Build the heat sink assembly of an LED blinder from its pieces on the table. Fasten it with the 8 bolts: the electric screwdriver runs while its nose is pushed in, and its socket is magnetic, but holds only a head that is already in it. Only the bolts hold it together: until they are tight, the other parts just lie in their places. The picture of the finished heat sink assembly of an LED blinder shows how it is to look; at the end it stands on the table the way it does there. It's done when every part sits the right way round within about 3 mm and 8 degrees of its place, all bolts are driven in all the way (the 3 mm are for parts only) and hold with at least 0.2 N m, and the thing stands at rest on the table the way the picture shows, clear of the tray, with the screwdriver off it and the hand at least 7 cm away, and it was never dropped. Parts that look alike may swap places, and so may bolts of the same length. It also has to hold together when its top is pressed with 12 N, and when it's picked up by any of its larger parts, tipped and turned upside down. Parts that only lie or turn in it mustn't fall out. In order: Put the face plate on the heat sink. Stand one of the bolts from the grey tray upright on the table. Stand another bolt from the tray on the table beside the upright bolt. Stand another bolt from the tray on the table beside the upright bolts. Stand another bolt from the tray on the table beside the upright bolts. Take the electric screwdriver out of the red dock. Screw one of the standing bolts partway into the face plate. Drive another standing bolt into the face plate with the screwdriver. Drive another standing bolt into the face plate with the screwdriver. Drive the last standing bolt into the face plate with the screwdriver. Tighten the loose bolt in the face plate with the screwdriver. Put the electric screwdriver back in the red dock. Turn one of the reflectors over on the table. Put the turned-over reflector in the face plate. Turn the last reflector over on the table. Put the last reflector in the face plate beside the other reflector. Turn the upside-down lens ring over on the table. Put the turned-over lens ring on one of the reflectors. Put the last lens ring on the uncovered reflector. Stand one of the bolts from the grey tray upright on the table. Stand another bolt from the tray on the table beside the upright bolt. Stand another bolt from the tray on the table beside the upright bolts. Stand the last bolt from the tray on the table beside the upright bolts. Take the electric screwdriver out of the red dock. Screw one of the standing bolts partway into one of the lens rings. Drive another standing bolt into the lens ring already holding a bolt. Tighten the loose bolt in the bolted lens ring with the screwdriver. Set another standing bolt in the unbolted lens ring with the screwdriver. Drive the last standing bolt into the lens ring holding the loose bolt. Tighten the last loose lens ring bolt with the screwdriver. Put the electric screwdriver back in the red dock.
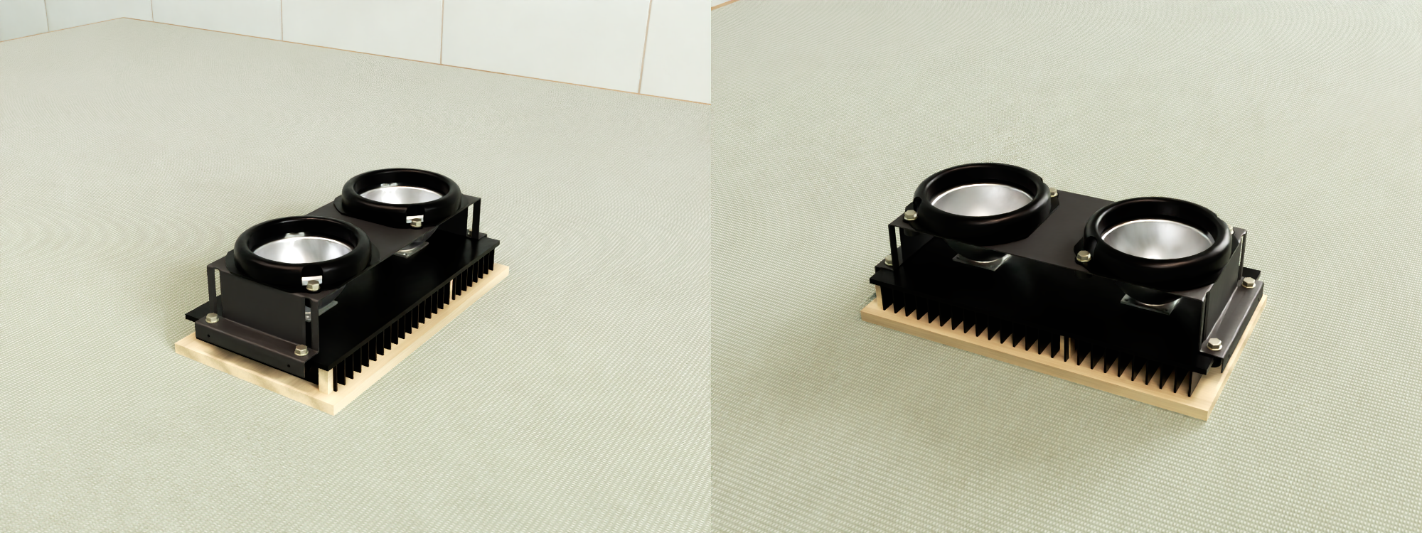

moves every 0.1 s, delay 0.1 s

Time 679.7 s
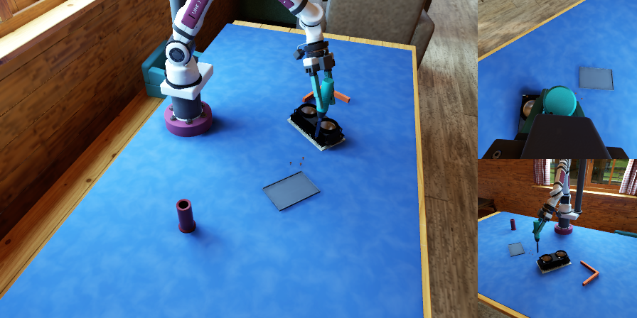C545 R574659463527585456416499445033

R541486524500482499500
R537493522500483499500
R531500519500485499500
R523506513500489499500
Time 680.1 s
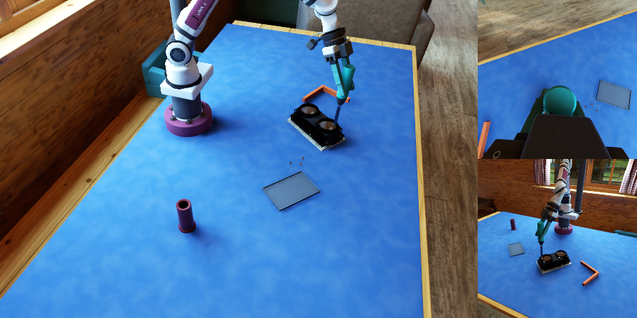C545 R589656473537585464431499427033

R512510508500494500500
R505510505501497500500
R500508502
R499505500
